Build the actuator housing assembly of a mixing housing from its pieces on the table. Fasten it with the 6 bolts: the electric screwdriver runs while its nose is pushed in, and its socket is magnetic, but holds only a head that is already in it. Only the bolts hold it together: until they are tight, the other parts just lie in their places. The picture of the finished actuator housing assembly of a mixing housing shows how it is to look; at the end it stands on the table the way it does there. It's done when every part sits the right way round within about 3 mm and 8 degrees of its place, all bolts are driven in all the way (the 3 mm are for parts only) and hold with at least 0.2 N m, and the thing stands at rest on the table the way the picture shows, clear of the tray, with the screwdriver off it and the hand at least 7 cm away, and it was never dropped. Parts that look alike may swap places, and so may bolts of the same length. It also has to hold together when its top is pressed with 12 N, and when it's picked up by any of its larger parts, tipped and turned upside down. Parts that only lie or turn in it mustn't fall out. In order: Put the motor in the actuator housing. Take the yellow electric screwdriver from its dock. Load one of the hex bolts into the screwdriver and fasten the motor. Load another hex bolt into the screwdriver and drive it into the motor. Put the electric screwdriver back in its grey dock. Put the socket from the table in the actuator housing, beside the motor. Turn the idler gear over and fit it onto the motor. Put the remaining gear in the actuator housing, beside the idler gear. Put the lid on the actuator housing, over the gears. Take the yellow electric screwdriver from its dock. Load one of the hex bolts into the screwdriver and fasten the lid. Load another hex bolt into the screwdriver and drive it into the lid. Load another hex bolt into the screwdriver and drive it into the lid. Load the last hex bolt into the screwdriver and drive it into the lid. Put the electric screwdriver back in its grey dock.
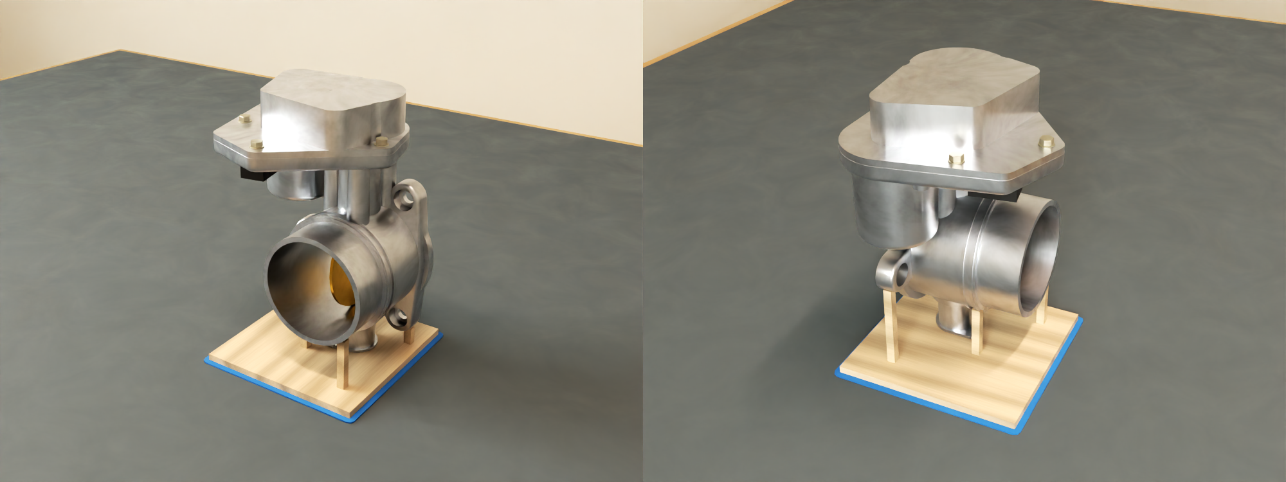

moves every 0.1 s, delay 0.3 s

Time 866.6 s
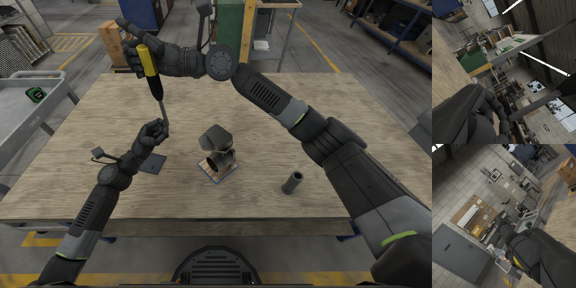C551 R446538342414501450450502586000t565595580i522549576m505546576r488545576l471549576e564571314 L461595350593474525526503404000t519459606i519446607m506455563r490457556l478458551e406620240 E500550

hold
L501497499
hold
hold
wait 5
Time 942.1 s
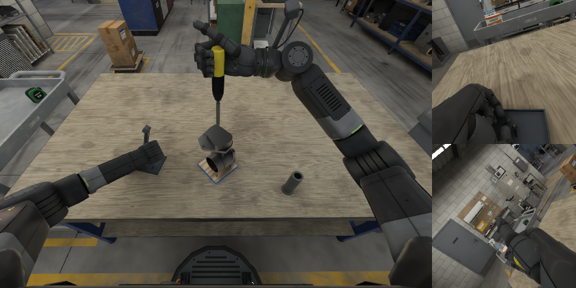C551 R486540344418500443443501582000t566595580i522548575m505545576r489544576l471547575e588579303 L408657355483592535598510520006t517468606i518437608m507457574r490460566l479461560e396593284 E500550

L500502499
hold
Lt500500502
Lt500499501i500503499m500500499r500500499l500500499
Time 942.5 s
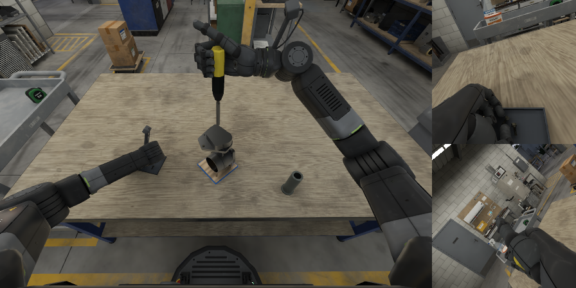C551 R486540345418500443443501582000t566595580i522548575m505545576r489544576l471547575e588579303 L408658356483592535598510520004t518467605i518437608m507457574r490460566l479461560e396594285 E500550

Lt500497500i500505498m500500497r500500497l500500497
L499501498t500496499i501505498m500500497l501500497
L499500498i501504499m500500497r500500497
Lt500498500m500500497r500500497l501499497
Lt500498500i500502500m500500497r500500497
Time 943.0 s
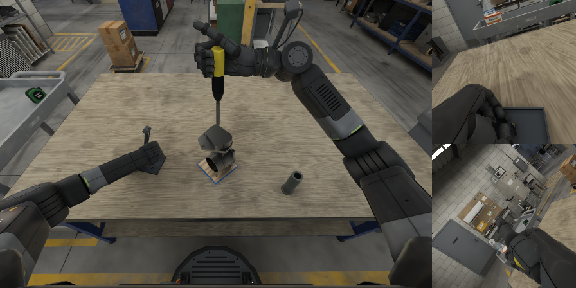C551 R486540345418500443443501582000t566595580i522548575m505545576r489544576l471547575e588579303 L408658355483592535598510520001t518465604i518441606m507457572r490460564l479461558e396594284 E500550

L500500499t500498500i500502500m500500497r500500497l500500498
Lm500500497r500500497l500500498
Lt499498500i500502500m500500497l500500498
L501501499i500502499m500500497r500499498l500499498
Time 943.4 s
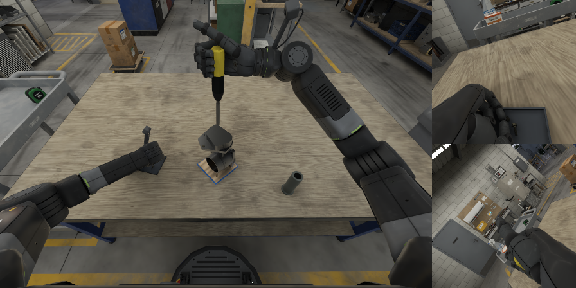C551 R486540344418500443443501582000t566595580i522548575m505545576r489544576l471547575e588579303 L408658355483592535598510520000t519461604i519445606m507457568r490460560l480460554e396594284 E500550

Lt499497500i500503499m500499498
L500501499
Lt500498500m500499499r499499499l500499499
L500501499m500499499
